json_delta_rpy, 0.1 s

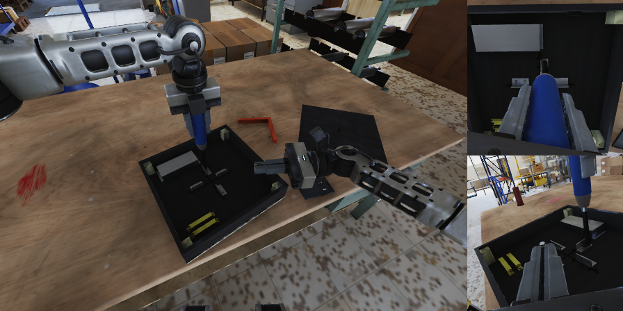R 421 -69 881, 0 99 -10, 100 0 0, 2. L 501 81 939, 0 0 -100, 34 -94 0, 31. Base. Head -1 48. Camera 118 -1 1267, 67 -1 -75, -1 -100 0

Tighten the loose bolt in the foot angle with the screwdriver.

{"right": {"grip": 0.00}, "left": {"position": {"x": -0.1, "y": -0.1, "z": 1.0}, "grip": 0.00}}
